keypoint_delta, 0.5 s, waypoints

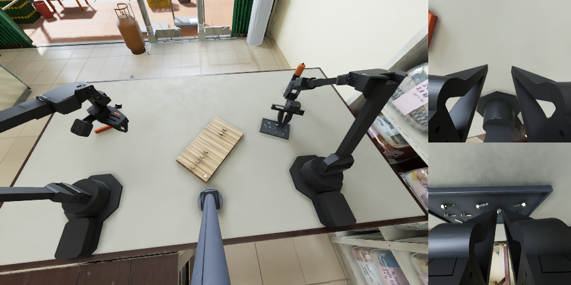R 349 635 465, -17 80 -57, 96 0 -28, 6. L -383 508 357, -1 100 0, 90 1 -43, 34. Head -6 60. Camera 652, 0 87 50, 100 0 0

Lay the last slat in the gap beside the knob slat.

R500500500504500499496500501 L498498501497500503504501497
